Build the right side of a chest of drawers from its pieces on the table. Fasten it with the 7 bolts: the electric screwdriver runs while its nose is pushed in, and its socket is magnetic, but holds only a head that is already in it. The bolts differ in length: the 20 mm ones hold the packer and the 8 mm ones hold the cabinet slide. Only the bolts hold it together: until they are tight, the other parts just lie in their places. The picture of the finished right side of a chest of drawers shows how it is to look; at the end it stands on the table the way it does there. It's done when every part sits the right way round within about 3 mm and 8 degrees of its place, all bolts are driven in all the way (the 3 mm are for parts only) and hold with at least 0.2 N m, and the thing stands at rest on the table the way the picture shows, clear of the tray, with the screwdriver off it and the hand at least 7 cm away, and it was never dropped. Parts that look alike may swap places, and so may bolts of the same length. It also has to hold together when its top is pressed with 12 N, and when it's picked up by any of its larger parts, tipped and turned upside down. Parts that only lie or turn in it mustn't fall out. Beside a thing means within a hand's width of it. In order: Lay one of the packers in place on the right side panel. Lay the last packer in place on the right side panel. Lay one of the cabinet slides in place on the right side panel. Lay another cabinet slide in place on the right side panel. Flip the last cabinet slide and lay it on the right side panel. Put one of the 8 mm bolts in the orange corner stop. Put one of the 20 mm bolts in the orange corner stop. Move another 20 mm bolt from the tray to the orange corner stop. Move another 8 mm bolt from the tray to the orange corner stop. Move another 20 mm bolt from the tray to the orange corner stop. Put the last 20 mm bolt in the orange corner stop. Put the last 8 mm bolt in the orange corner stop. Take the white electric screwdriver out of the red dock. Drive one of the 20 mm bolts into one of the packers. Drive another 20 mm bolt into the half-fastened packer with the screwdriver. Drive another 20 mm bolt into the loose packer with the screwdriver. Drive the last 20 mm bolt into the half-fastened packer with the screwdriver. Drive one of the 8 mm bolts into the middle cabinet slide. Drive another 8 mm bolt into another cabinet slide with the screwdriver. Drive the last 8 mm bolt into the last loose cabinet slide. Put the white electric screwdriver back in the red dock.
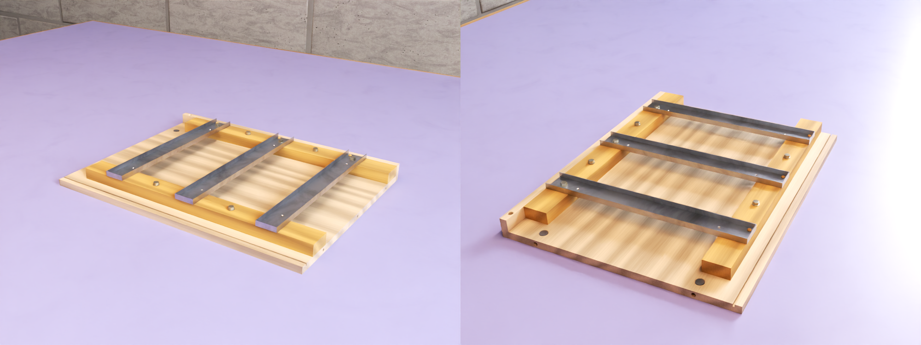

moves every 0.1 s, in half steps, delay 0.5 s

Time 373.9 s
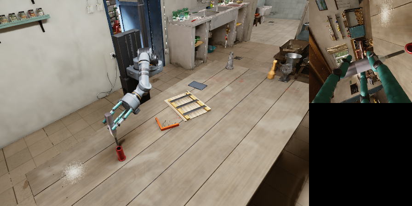C536 R425658427439526425476584549052e474609533

R485536561496526448500
R490542564496530448500
R494546567496532448500
R506550570497534449500
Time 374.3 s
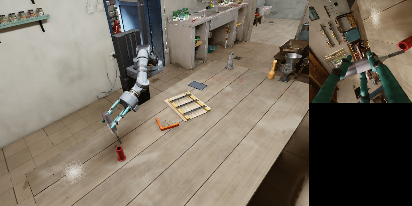C536 R422662434441539430502588547052e472603537

R513552575497536451500
R524552579500538455500
R530552579503540456500
R541550581504542456500
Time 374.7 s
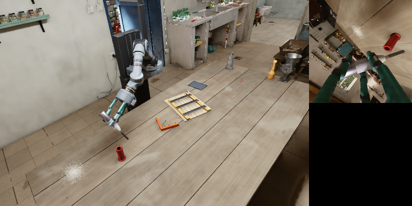C536 R419671448446559440545580539052e468596542

R547548582505544458500
R556544584505546460500
R566540584506546464500
R574534582509548465500
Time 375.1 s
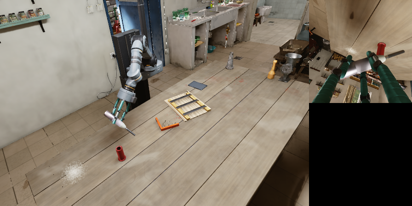C536 R424682464455576453578559520052e467591546

R580528581511550467500
R585520577513550468500
R590514572514552470500
R595508569517552474500
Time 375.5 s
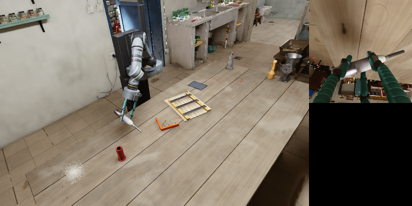C536 R436691482466589469594533491052e468588549

R600502564518552478500
R602496555518554480500
R603492549520554481500
R604488542523554483500
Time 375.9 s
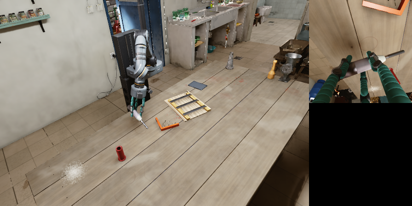C536 R453696498480597487589513457052e472586552

R604482534526554486500
R602478524526552488500
R598478517526552490500
R592482510527550492500
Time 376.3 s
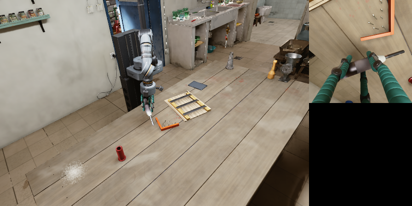C536 R475696510494600506567509426052e479587552

R581486506527544494500
R562500503522534497500
R543514499514524499500
R525526501508514498500
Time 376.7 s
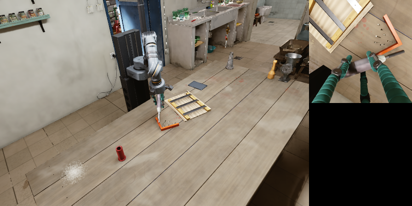C536 R497692515508596525534521408052e484591547

R510530500
R500528502
R498520500
R500512500500500500500
